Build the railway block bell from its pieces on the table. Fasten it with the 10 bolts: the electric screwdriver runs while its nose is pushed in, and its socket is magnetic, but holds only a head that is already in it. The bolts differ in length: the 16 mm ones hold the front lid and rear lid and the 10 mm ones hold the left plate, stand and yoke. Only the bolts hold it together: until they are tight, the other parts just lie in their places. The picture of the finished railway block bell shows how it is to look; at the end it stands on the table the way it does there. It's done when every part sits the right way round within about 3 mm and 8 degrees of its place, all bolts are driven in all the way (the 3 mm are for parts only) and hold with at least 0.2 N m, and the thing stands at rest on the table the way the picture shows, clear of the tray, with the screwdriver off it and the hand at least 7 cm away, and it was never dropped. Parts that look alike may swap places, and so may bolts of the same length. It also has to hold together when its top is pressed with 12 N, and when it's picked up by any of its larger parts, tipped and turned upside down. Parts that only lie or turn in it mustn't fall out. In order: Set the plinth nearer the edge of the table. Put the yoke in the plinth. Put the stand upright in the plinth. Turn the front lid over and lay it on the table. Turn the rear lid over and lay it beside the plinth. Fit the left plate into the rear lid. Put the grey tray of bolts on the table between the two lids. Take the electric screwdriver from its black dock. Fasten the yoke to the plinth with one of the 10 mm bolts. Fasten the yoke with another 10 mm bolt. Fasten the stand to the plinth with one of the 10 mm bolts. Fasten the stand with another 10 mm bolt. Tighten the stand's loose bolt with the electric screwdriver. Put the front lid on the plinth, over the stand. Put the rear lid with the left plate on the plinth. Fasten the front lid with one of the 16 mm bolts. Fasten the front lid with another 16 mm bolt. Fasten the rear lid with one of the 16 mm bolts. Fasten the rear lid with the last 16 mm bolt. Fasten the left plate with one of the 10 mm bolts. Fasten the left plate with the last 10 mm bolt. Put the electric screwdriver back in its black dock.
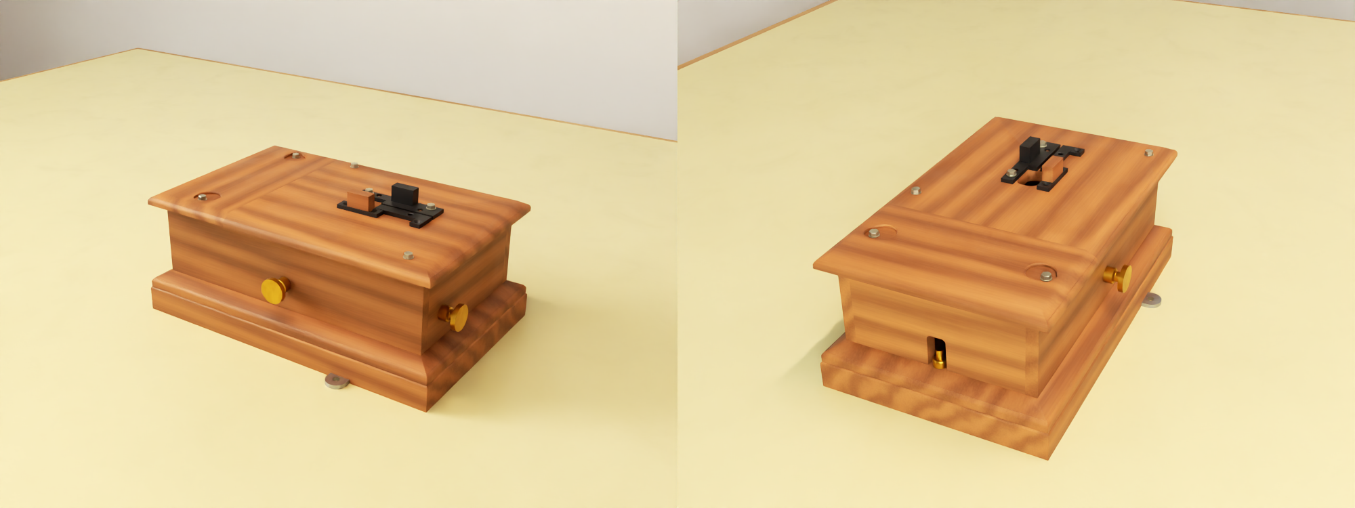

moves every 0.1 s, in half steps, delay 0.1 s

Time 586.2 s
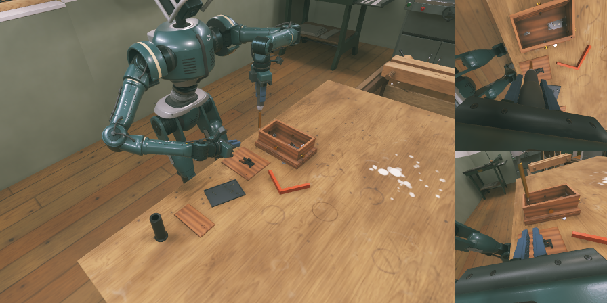C540 R499693488564542564571499430009e391656456 L527655515500600500528500404035e562613577

R412482432459500543500 L567510570
R411480429459498543500 L561512560
R409478426459498543500 L546524545
R409476424456500544500 L529538528
R409476426456500544500 L514552513
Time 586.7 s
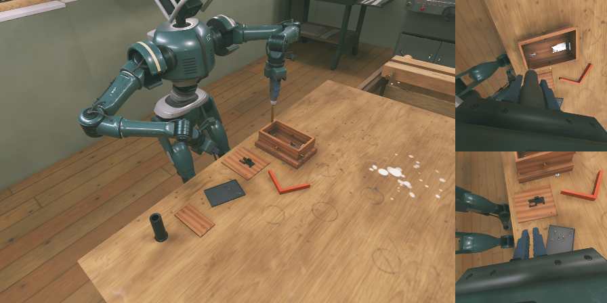C540 R475688469541582540572499430009e380635452 L542660530499600500528501404035e567617599

R412474427459498543500 L505560504
R420476433465498539500 L499558502
R430478442469498534500 L498550499
R442484454474498528500 L498536499
R457488465480498520500 L498520499
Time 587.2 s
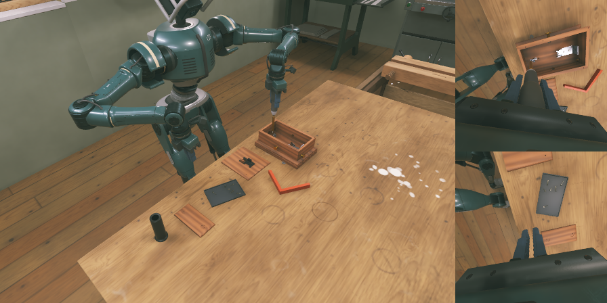C540 R455681452510599509572499431009e375627453 L543675531500600501528501404035e567623602

R471492478487500514500 L500506500
R483494488491500509500
R494498495
hold
R500500500
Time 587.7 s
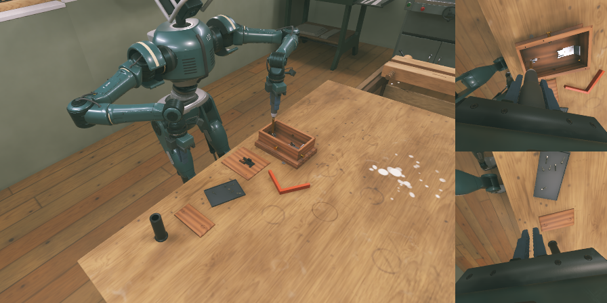C540 R449680447501600500572500431009e374626453 L543677531500600501528501404035e567625602

hold
hold
hold
hold
hold
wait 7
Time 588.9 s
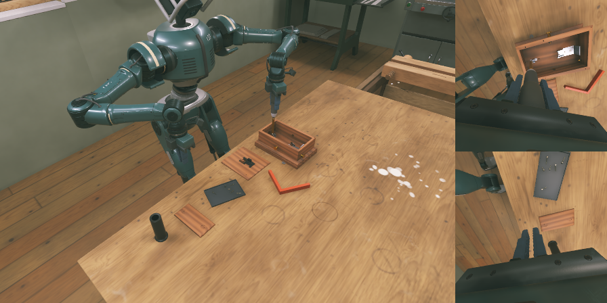C540 R449680448501600500572500431009e374626453 L543677531500600501528501404035e567625602

hold
hold
hold
hold
hold
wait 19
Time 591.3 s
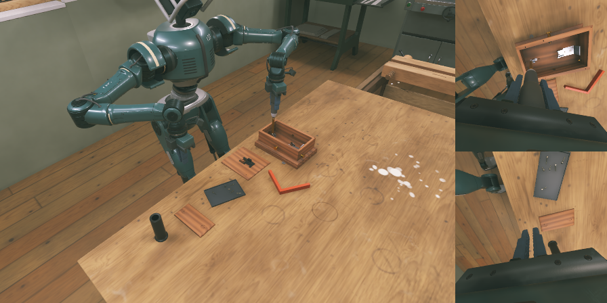C540 R449680448501600500572500431009e374626453 L543677531500600501528501404035e567625602

hold
hold
hold
hold
hold
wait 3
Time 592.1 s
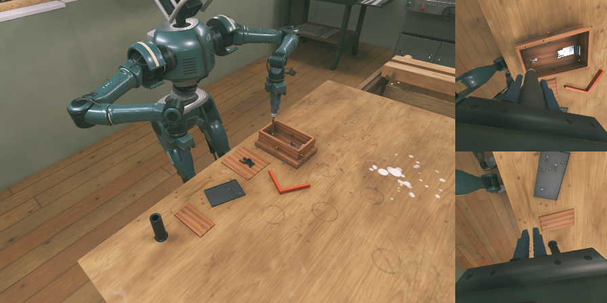C540 R449680448501600500572500431009e374626453 L543677531500600501528501404035e567625602

hold
hold
hold
hold
hold
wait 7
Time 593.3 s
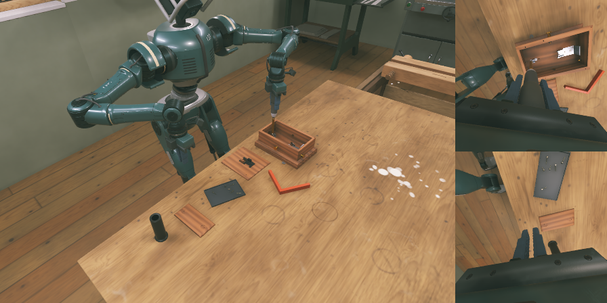C540 R449680448501600500572500431009e374626453 L543677531500600501528501404035e567625602

L500504500
L500510500
L500512500
L500512500
L501510498
L500506500
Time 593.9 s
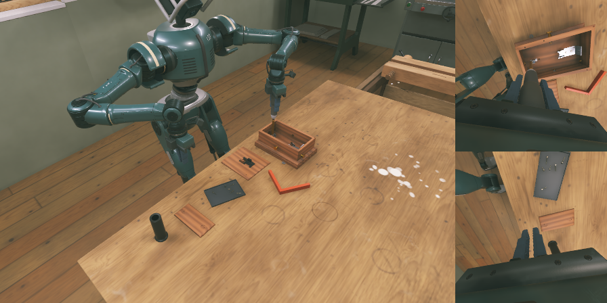C540 R449680448501600500572500431009e374626453 L543679531500600501528501404035e567626602

L500502500
L500502500
hold
hold
L500498500
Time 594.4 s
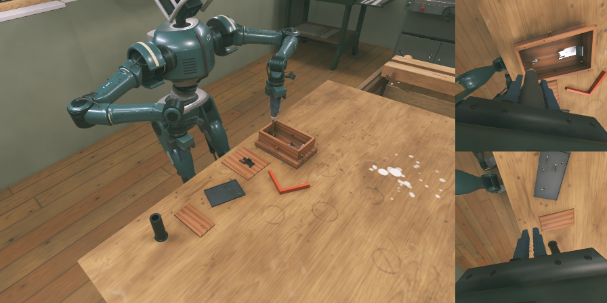C540 R449680448501600500572500431009e374626453 L543681531500600501528501404035e567626602

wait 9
L500500500
L500502500
L500504500
hold
hold
hold
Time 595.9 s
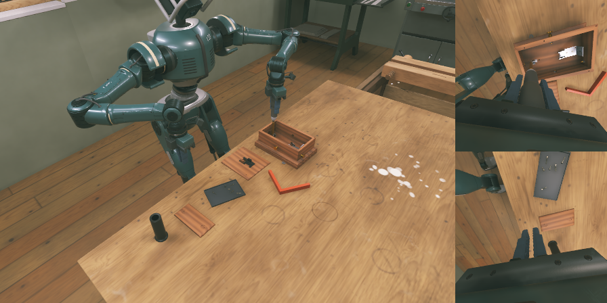C540 R449680448501600500572500431009e374626453 L543681531500600501528501404035e567627602

hold
hold
hold
hold
hold
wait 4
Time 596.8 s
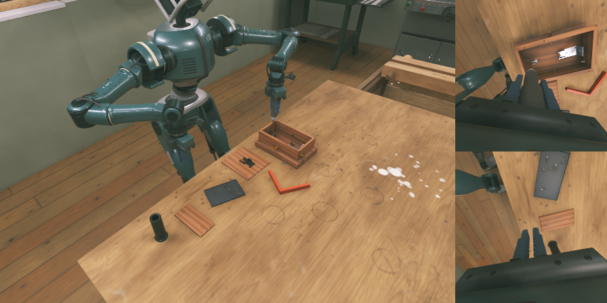C540 R449680448501600500572500431009e374626453 L543681531500600501528501404035e567627602

hold
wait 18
L499500502
hold
L498500504
hold
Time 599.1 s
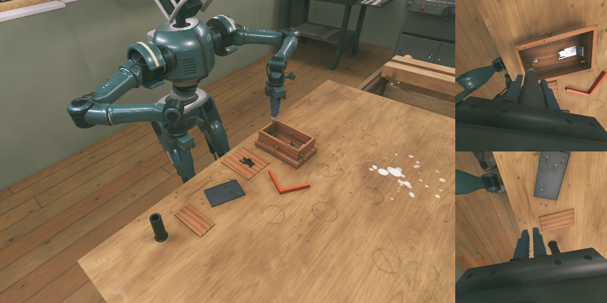C540 R449680448501600500572500431009e374626453 L543681531500600500528500404035e567627603

hold
L497502501
hold
L500502500
L501502498
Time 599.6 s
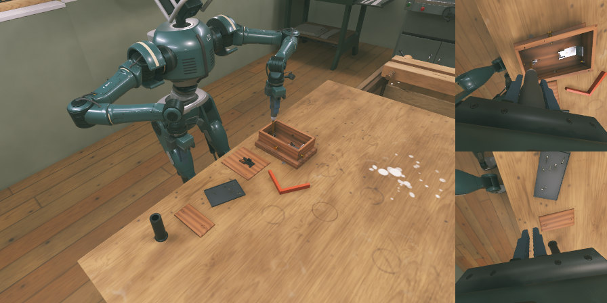C540 R449680448501600500572499431009e374626453 L543681531500600500528500404035e567627603

hold
hold
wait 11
L500504500
L500510500
L500510500
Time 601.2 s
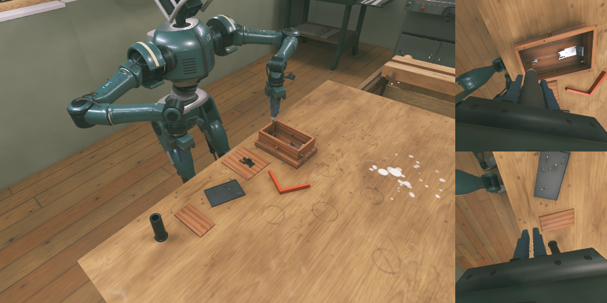C540 R449680448501600500572499431009e374626453 L543681531500600501528501404035e567627602

L500508500
L500508500
hold
L500510500
hold
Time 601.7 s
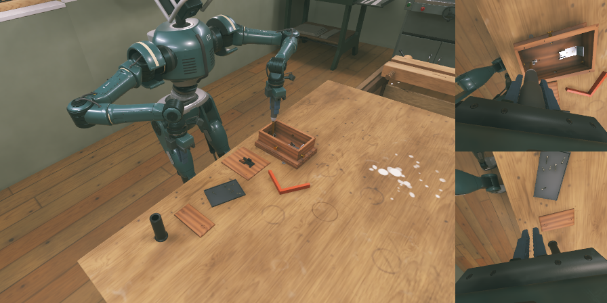C540 R449680448501600500572499431009e374626453 L543682531500600501528501404035e567627602

hold
hold
L500510500
hold
hold
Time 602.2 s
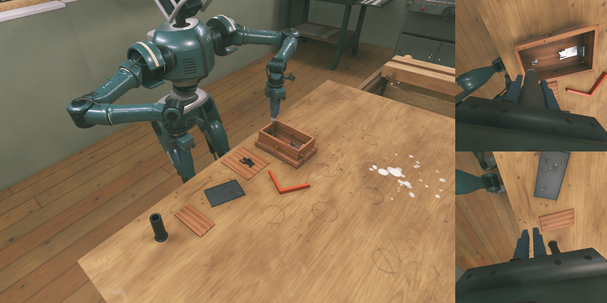C540 R449680448501600500572499431009e374626453 L543683531500600501528501404035e567627602

hold
hold
hold
L500510500
hold
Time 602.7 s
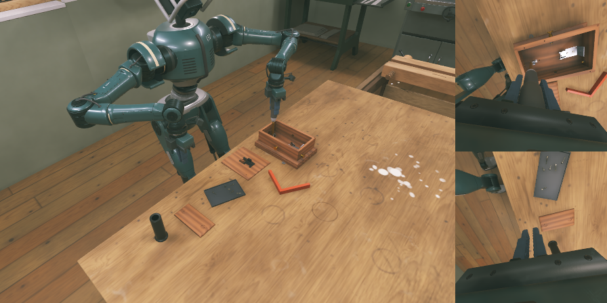C540 R449680448501600500572499431009e374626453 L543683531500600501528501404035e567627602

hold
hold
hold
hold
L500510500
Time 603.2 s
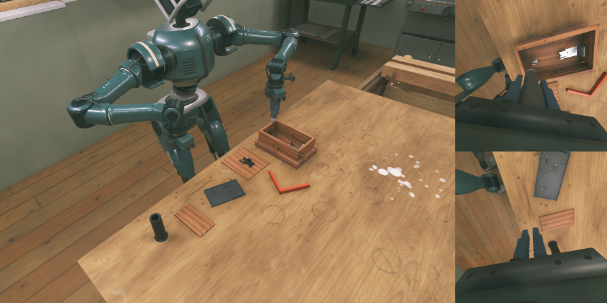C540 R449680448501600500572499431009e374626453 L543683531500600501528501404035e567627602

hold
hold
hold
hold
L499510502
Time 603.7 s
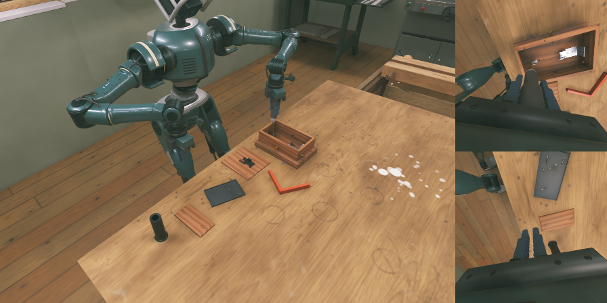C540 R449680448501600500572499431009e374626453 L543683531500600501528501404035e567628602

hold
hold
L500510500
hold
L500510500
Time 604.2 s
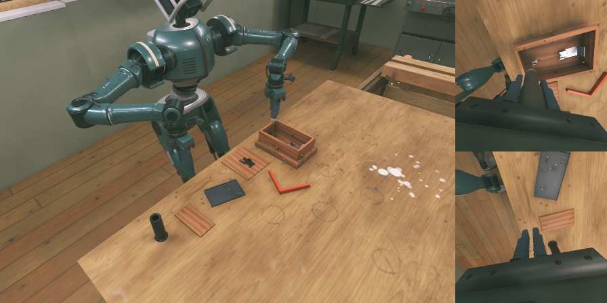C540 R449680448501600500572499431009e374626453 L543683531500600501528501404035e567628602

hold
hold
L500510500
hold
hold
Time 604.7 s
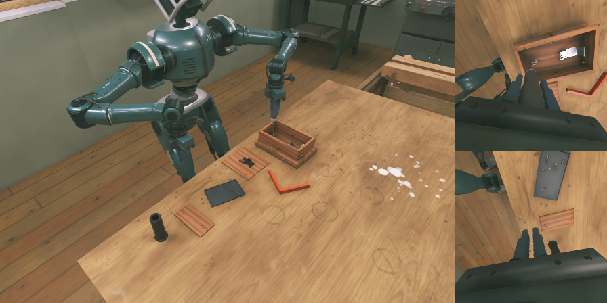C540 R449680448501600500572499431009e374626453 L543683531500600501529501404035e567628602

hold
hold
hold
hold
L500504500
L500498500
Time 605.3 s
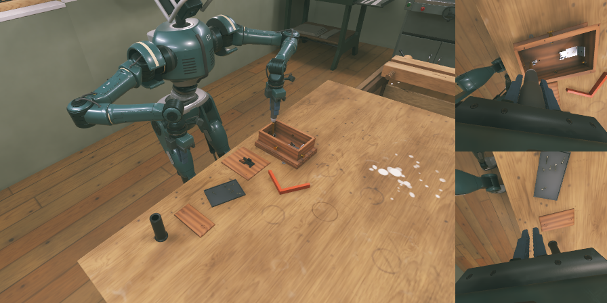C540 R449680448501600500572499431009e374626453 L543683531500600501528501404035e567628602

L499486502
L499474502
L500464500
L503458497
L509470489
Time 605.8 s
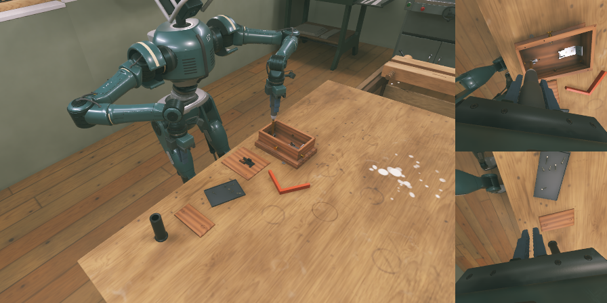C540 R449679448501600500572500431009e374626453 L543679531500600501528501404035e567626602

L518484480
L517500481
L509506489
L502508495
hold
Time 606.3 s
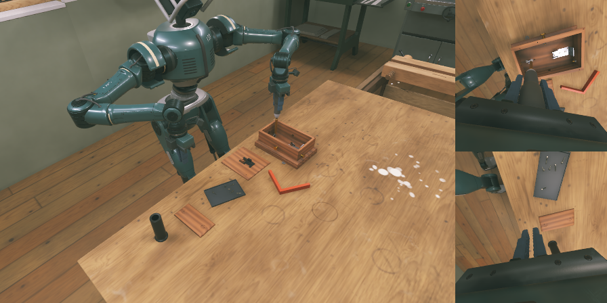C540 R449680447501600500572500431009e374626453 L546676528499600501528501404035e567625600

hold
hold
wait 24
L499502502
L501506503
L501510503
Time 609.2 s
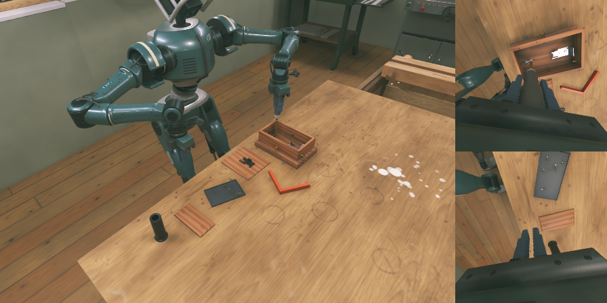C540 R449680448501600500572500431009e374626453 L546677528500600501528501404035e567625600

L500514500
L500516500
L500514500
L500512500
L500508500
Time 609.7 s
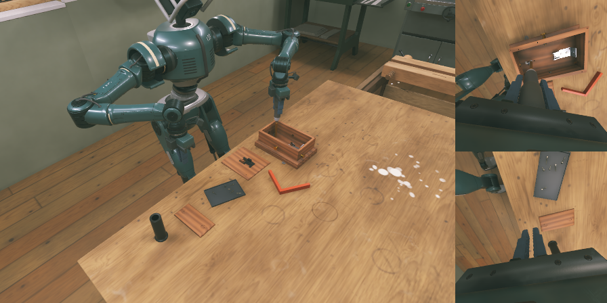C540 R449680448501600500572500431009e374626453 L547681528500600501528501404035e567627600

L500504500
hold
L500500500
hold
hold
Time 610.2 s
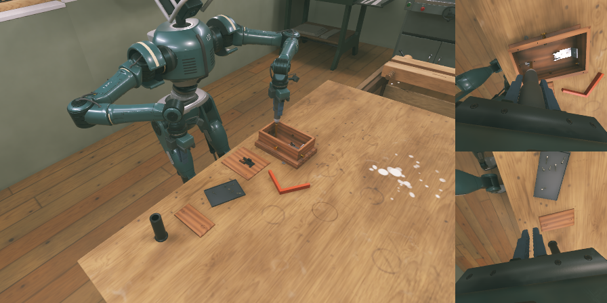C540 R449680448501600500572500431009e374626453 L547682528500600501528501404035e567627600

hold
L500504500
L500512500
L500518500
L500516500
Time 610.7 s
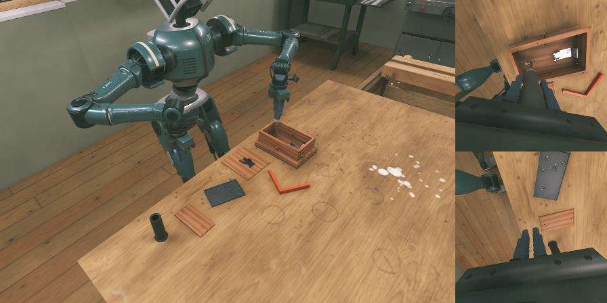C540 R449679448501600500572499431009e374626453 L547683528500600501528501404035e567628600

hold
hold
hold
hold
hold
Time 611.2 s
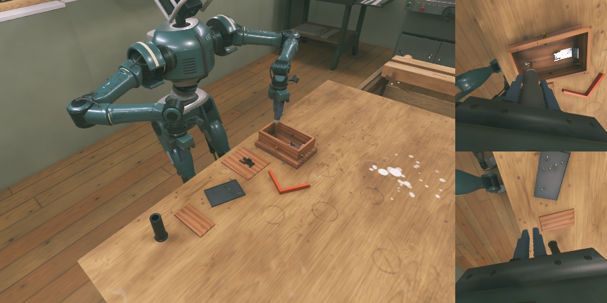C540 R449680448501600500572499431009e374626453 L547683528500600501528501404035e567628600

hold
hold
hold
L500512500
hold
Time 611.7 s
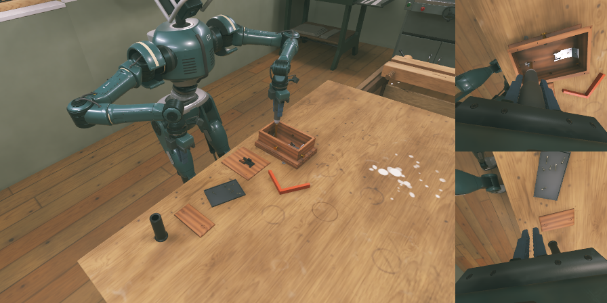C540 R449680448501600500572499431009e374626453 L547683528500600501528501404035e567628600

hold
hold
hold
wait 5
L499510502
hold
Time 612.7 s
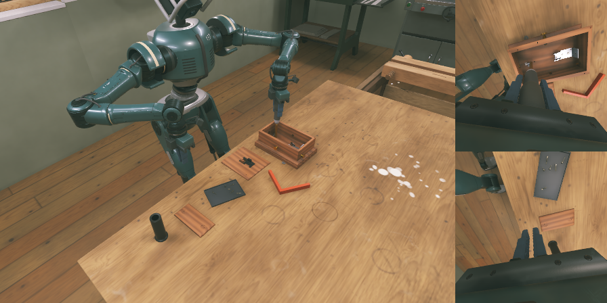C540 R449680448501600500572499431009e374626453 L547683528500600501528501404035e567628600

L500512500
hold
hold
hold
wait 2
Le493550506
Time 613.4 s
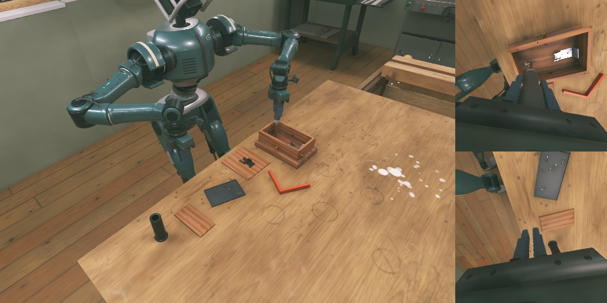C540 R449680448501600500572499431009e374626453 L546683528500600501528501404035e567628600

hold
hold
hold
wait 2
L500508500
L500498500
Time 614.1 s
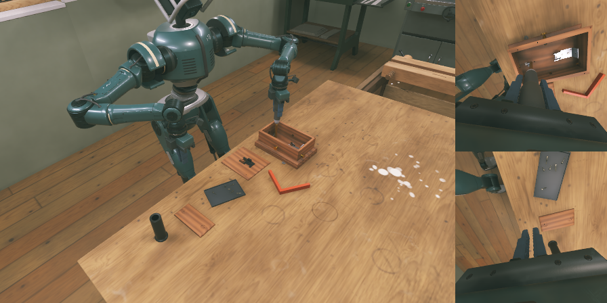C540 R449679448501600500572499431009e374626453 L546683528500600501528501404035e566634600

L499484502
L501462503
L502438501
L500428500
L498430499
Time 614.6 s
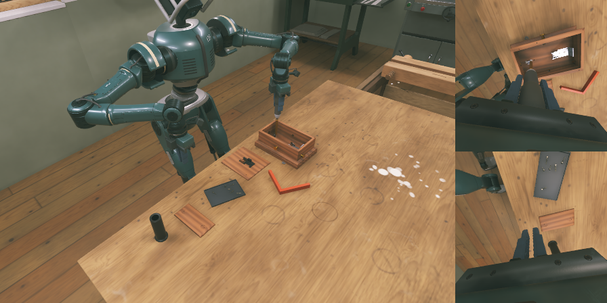C540 R449679448501600500572500431009e374626453 L547672528500600500528501404035e567629599

L501432503
L506434511e503456508
Re500498500 L512442527e505452528
L519454541
L524474553
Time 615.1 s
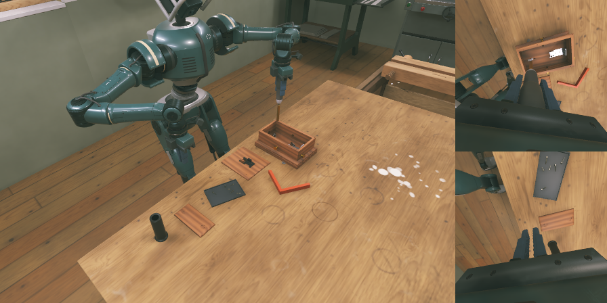C540 R449680448501600500572500431009e374625453 L548658532500600500528500404035e567620601

L531482562
L537492578
L539494588
L541494589
L540496582
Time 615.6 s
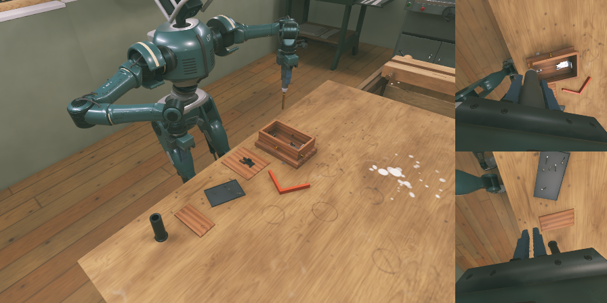C540 R449680448501600500572500431009e374626453 L557655551500600500528500404035e565619621

L533496568
L525496551
L516496533
L509498519
L503498508
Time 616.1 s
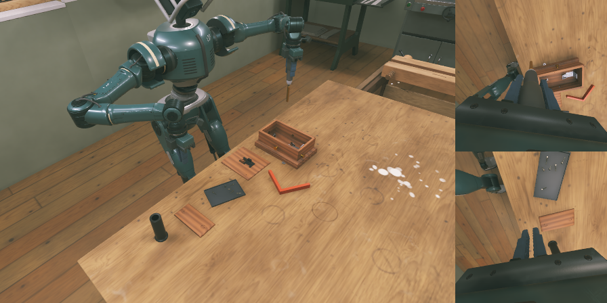C540 R449680448501600500572500431009e374626453 L564654565500600500528501404035e560619637

L501498503
hold
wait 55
R501502498500502500505
R501506494500508500500
R501514487500518500514
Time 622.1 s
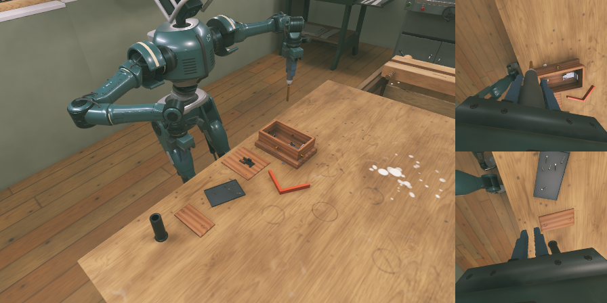C540 R449680447501600500571500430014e374626453 L564654566500600501528501404035e559619638

R502524481500528500500
R504530476500536500519
R505532474500540500500
R505530474500540500519
R506530472500540500500
